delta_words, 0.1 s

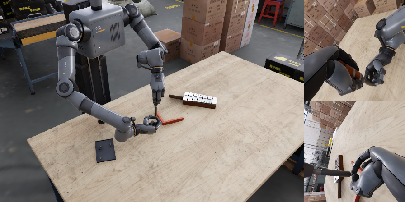R 15 900 1073, 38 -8 92, 83 47 -30, 0, tips 17 40 107, 24 52 109, 6 44 66, -13 41 59. L 14 773 1065, 0 100 1, -14 -1 99, 21, tips 17 -25 123, 25 -63 124, 6 -63 125, -14 -43 56. Base. Camera 991, 0 59 81, 100 1 0

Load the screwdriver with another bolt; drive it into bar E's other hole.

R up 1 away 1 tipaway 0t501503499i500495497m500500500r500500500 L up 1 away 3 tipright 1 close 15t504467487i499514495m500517492r500500500
